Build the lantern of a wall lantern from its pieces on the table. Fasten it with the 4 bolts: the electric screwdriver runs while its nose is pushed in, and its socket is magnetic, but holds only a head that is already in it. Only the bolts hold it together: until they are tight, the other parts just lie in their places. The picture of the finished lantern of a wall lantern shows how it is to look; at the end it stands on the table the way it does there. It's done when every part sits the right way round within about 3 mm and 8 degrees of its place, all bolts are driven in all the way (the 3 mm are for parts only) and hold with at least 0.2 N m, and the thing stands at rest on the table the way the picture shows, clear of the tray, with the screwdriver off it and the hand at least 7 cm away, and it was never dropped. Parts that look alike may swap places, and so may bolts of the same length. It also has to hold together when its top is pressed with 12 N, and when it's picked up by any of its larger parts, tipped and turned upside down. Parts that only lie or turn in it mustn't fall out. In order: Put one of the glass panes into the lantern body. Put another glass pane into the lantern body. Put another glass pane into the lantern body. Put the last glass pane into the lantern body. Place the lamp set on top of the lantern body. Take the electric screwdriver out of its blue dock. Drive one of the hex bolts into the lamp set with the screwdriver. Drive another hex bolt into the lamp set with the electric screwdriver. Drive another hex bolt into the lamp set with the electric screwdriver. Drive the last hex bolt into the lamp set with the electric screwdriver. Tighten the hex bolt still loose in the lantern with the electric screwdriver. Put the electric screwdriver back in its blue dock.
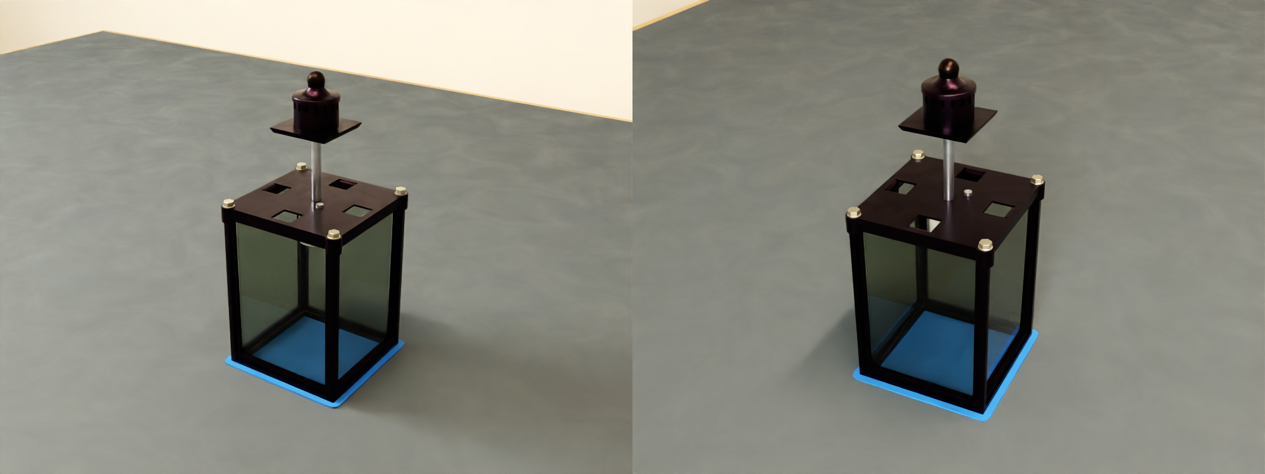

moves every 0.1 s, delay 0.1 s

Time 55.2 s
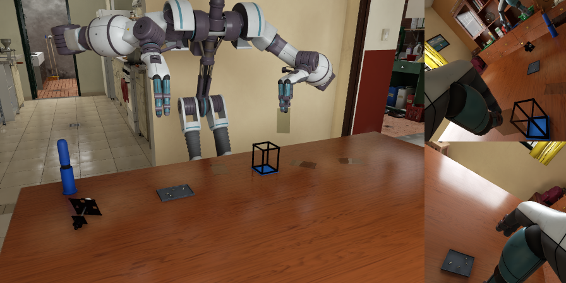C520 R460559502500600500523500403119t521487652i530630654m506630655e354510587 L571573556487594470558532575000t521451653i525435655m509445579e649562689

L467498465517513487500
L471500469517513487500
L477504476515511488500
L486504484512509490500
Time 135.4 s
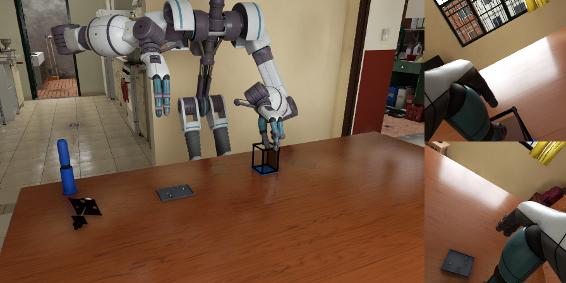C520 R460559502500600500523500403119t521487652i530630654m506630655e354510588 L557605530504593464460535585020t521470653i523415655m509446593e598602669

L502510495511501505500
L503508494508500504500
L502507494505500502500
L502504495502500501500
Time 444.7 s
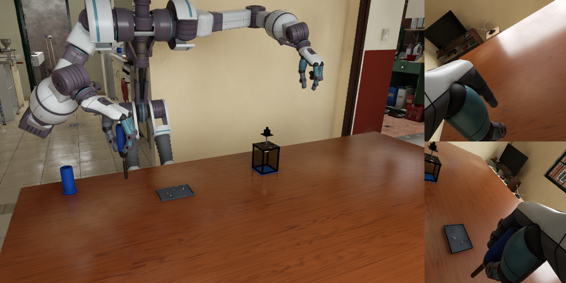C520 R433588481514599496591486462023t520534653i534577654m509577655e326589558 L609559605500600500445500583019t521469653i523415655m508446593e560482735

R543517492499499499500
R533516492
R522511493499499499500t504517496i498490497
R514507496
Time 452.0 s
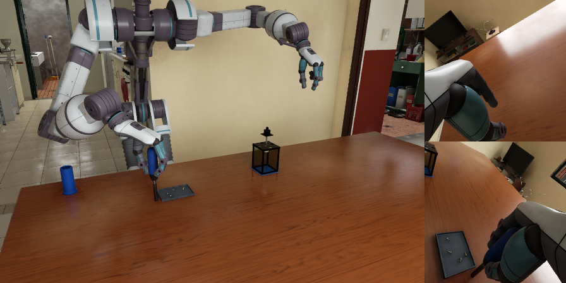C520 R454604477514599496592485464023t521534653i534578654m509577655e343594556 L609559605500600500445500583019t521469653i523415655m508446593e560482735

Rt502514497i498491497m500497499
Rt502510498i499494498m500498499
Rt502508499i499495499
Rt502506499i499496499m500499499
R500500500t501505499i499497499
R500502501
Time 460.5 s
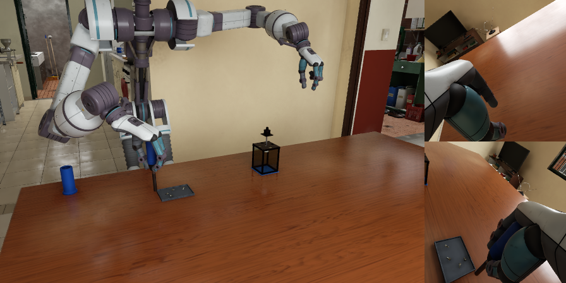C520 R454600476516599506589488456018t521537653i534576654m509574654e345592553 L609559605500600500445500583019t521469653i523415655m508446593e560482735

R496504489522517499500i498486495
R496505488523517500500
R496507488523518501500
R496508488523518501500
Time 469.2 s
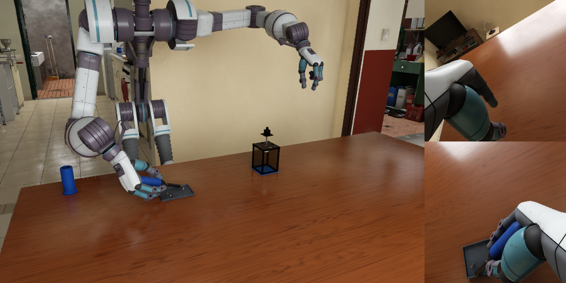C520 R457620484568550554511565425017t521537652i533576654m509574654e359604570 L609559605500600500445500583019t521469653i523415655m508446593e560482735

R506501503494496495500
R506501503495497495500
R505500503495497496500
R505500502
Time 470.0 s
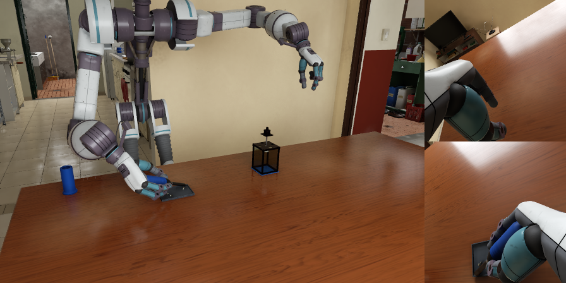C520 R461620486569548554522557421017t521537652i533576654m509574654e360606574 L609559605500600500445500583019t521469653i523415655m508446593e560482735

R501500502
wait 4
Ri498485494
R501500501500500501500
R501500502503502505500
R502500502507505508500
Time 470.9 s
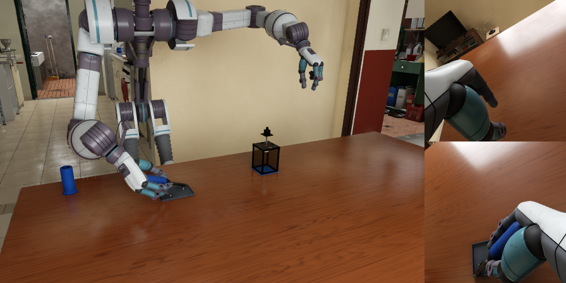C520 R461620486569549553521557421017t520537652i533576654m509574654e360606575 L609559605500600500445500583019t521469653i523415655m508446593e560482735

R502499502511507511500
R502500501513507513500
R502499501513507515500
R503500501513508515500
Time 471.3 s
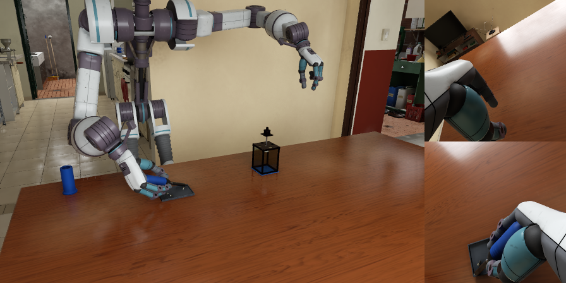C520 R461620486568550554506569428017t520538652i534576654m509575654e362605571 L609559605500600500445500583019t521469653i523415655m508446593e560482735

R503499502513508514500t504521493e504488476
R503500502513507514500e500485473
R502499501512507514500
R502500501513508514500t504521494
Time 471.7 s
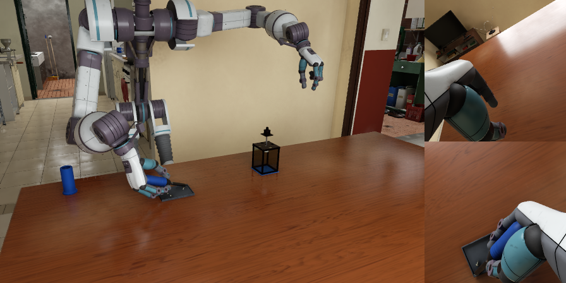C520 R461620486564553555485579441017t521538652i534576654m509575654e364601562 L609559605500600500445500583019t521469653i523415655m508446593e560482735

R503500501513508514500e509486475
R503500500513508515500e499480467
R501499499513507515500e494476464
R501500500513508514500e496475466
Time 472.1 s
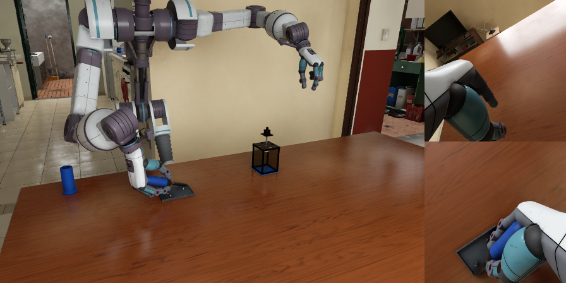C520 R462620486561554557466584456017t521538652i534576654m509574654e367595553 L609559605500600500445500583019t521469653i523415655m508446593e560482735

R501500500513508514500e498474468
R501500500512507513500e500475470
R501500500e497482479
R501500500500500502500e490490489
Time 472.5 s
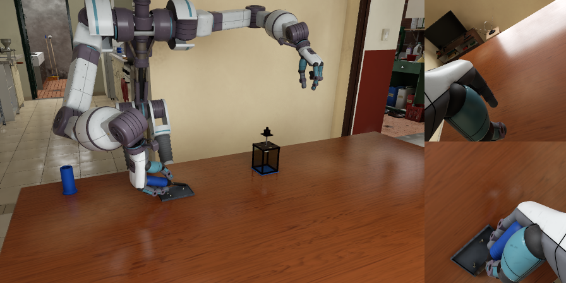C520 R462620486557555561445581479017t521537653i534576654m509574654e366585540 L609559605500600500445500583019t521469653i523415655m508446593e560482735

R500500501493496495500e477492494
R500500502489493490500e469495499
R499500502487491487500
R499501502487491487500
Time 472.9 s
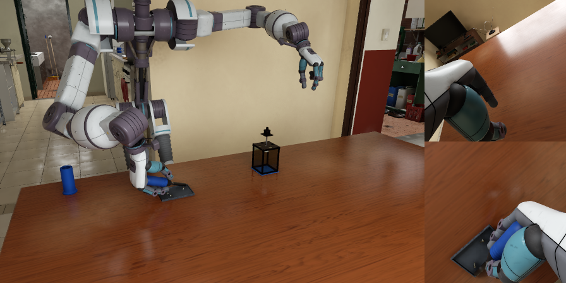C520 R462620486558555560449582473017t521537653i534576654m509574654e359581537 L609559605500600500445501583019t521469653i523415655m508446593e560482735

R499500501487492488500
R499500501489493489500i497484494
R498499500492495493500
R498498497496498496500
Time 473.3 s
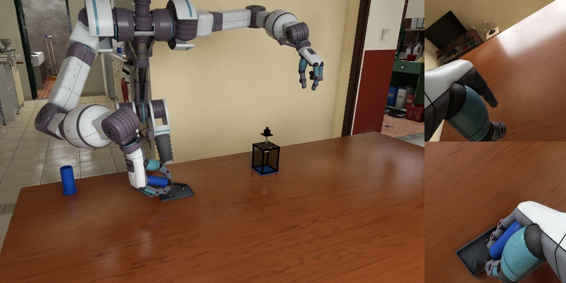C520 R462620486561555558468583455017t521537653i534576654m509574654e350584541 L609559605500600500445500583019t521469653i523415655m508446593e560482735

R496496494
R493494491
R492492491
R493493492
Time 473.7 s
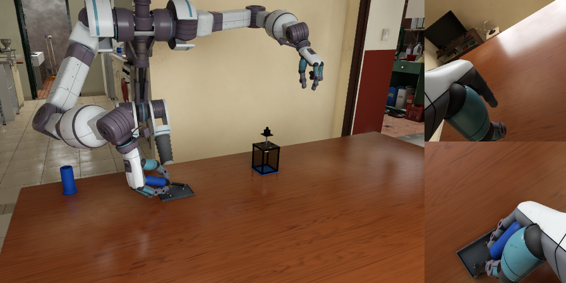C520 R460619484562554557471583452017t521537653i533576654m509574654e348584541 L609559605500600500445500583019t521469653i523415655m508446593e560482735

R496496495
hold
Rt503521493
hold
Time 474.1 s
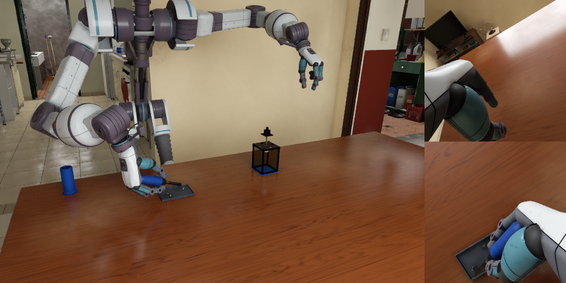C520 R458617482562554557472583452017t521537653i533576654m509574654e347583540 L609559605500600500445500583019t521469653i523415655m508446593e560482735

hold
Rm500494498
hold
hold
Rm500493497
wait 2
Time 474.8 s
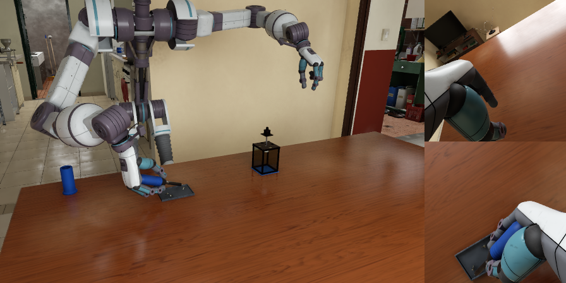C520 R458618482562554557471583452017t521538652i533576654m509574655e347583540 L609559605500600500445500583019t521469653i523415655m508446593e560482735

hold
hold
hold
hold
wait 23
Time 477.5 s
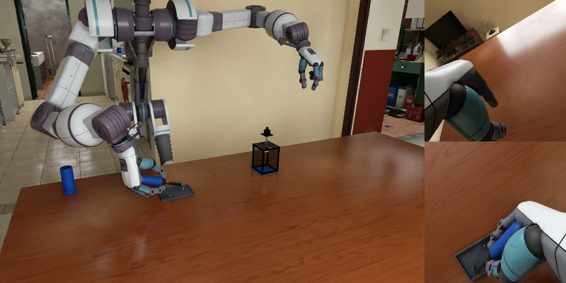C520 R458618482562554557471583452017t521538652i533576654m509574655e347583540 L609559605500600500445500583019t521469653i523415655m508446593e560482735

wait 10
Rt504521494
hold
hold
hold
hold
hold
R499497500
R499493500
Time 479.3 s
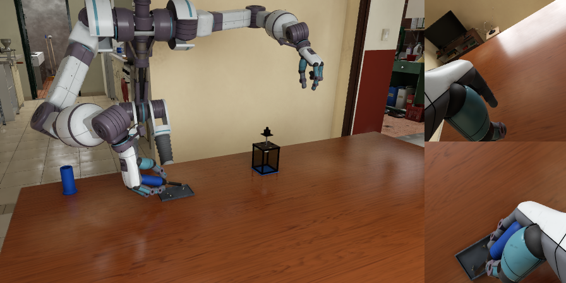C520 R458618482562554557471583452017t521538653i533576654m509574655e347583540 L609559605500600500445500583019t521469653i523415655m508446593e560482735

R502488500499499501500
R507484502497497501500
R515480507494494501500
R524478513491492502500
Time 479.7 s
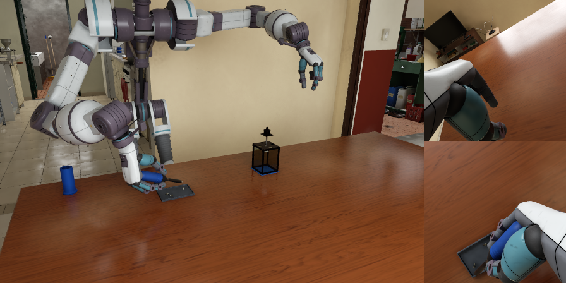C520 R459614482560556557472582450017t521538653i533576654m509574655e348582539 L609559605500600500445500583019t521469653i523415655m508446593e560482735

R534475517487489503500
R541474521485487503500e522491486
R545474524484486503500
R545476526484486503500
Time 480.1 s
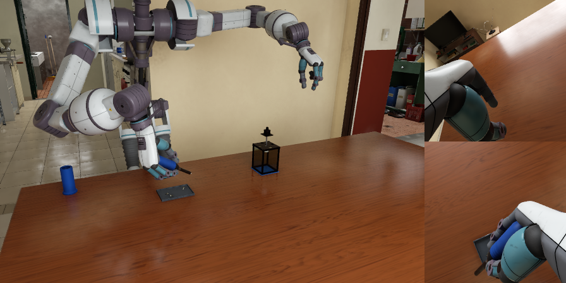C520 R471605488551567555477571434017t521537653i533576654m509574655e354579535 L609559605500600500445500583019t521469653i523415655m508446593e560482735

R545477529483485503500
R545477530483485503500
R545476532483486503500e535487487
R545476532484486503500
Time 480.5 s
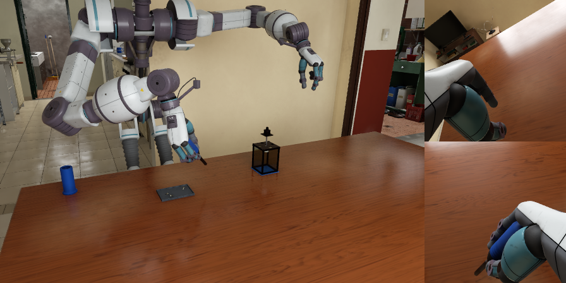C520 R488596499537581546490553416017t521537653i533576654m509574655e366576531 L609559605500600500445500583019t521469653i523415655m508446593e560482735

R544478533484486503500
R545479535484486503500
R544480536483486503500e541483492
R544480537483486503500e540472486
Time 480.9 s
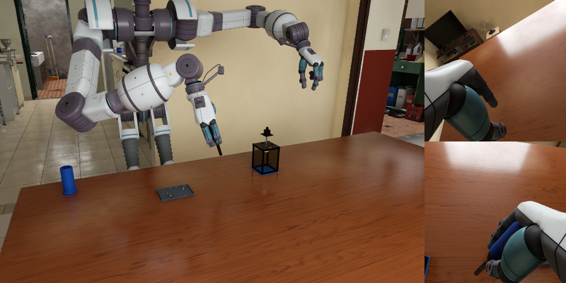C520 R505588512525591533506532406017t521537653i533576654m509574655e382571527 L609559605500600500445500583019t521469653i523415655m508446593e560482735

R543480536483485503500e539464483
R542481536484485503500
R541482536484485503500e545474496
R540483537484486503500
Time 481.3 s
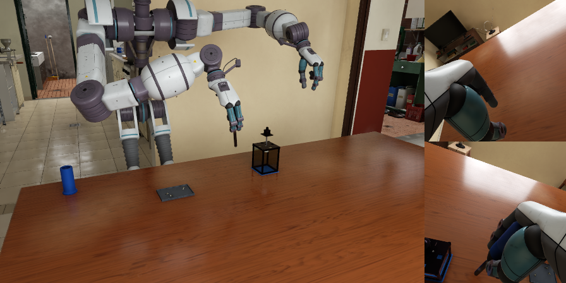C520 R522581526516598514525510404017t521537653i533576654m509574655e398559522 L609559605500600500445500583019t521469653i523415655m508446593e560482735

R536484534484487503500
R530489530487488502500e535482504
R522495523490491502500
R515498516493494501500
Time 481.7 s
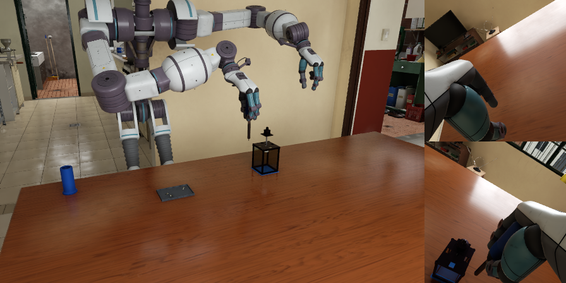C520 R536576539511599495542491410017t521537653i533576654m509574655e415551523 L609559605500600500445500583019t521469653i523415655m508446593e560482735

R508501510
R504502504499498500500
hold
hold
